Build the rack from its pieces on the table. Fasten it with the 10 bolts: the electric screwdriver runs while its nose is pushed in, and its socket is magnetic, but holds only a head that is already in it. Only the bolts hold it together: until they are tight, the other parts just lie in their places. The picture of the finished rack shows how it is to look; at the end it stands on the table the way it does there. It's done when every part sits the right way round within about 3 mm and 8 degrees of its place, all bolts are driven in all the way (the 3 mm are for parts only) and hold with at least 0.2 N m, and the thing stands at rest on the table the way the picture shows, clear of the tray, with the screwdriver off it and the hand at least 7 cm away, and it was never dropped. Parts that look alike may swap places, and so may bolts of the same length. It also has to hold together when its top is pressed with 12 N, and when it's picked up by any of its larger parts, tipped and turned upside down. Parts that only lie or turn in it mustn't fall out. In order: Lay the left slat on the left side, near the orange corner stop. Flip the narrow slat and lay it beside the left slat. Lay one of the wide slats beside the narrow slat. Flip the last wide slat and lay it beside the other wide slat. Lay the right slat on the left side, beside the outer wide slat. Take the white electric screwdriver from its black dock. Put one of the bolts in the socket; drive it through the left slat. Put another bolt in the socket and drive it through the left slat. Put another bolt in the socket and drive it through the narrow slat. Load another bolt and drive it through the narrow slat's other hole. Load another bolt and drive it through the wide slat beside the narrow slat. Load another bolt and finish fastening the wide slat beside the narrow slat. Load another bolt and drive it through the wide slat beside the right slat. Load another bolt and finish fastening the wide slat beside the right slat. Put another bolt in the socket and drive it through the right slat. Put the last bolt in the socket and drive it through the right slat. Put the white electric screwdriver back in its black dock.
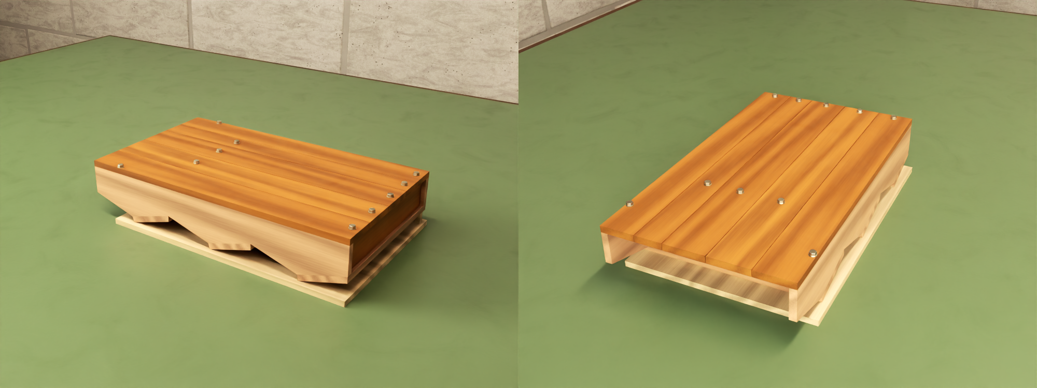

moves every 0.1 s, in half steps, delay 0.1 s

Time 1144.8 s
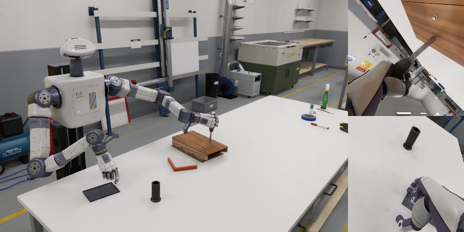C518 R429691575498597525562521425042t515508618i515587619m507543574r490541566l478540559e342680579 L574650674569510571431479570000t534436603i520461566m505463566r491469564l478470563e489631730

R489504497
R482500497
R482502495
R481504493
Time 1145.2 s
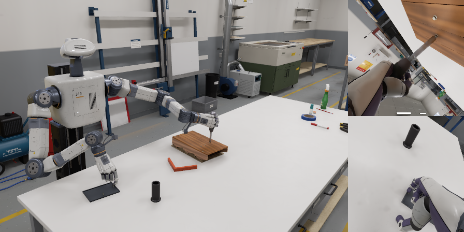C518 R427692574498597525562520425042t515508618i515587619m507543574r490541566l478540559e339680579 L574650674569510571431479570000t534436603i520461566m505463566r491469564l478470563e489631730

R485506490
R486504489
R488504487
R487504485i500500501
